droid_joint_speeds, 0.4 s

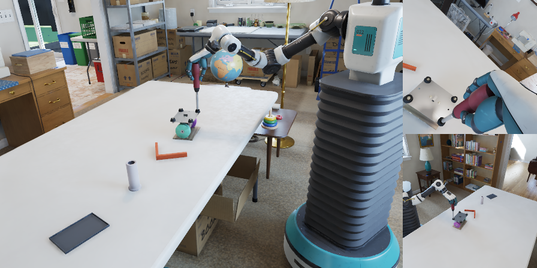R joints 26 48 98 22 -89 45, 502 -545 268, 8 -2 -100, 70 -71 7, 21, tips 15 30 124, 23 65 125, 7 69 125, -10 43 56, -22 42 50. Torso joints 357. Base. Camera 1350 684 682, -52 -74 -43, -81 59 -4

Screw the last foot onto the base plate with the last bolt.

[0.00, -0.01, -0.01, -0.01, 0.01, 0.00, 0.93, 0.000, 0.000, 0.000, 0.000, -0.003, -0.001, -0.001, -0.003, -0.001, 0.000, 0.000, 0.000, 0.000, 0.000, 0.000, 0.000, 0.000, 0.000, 0.000]
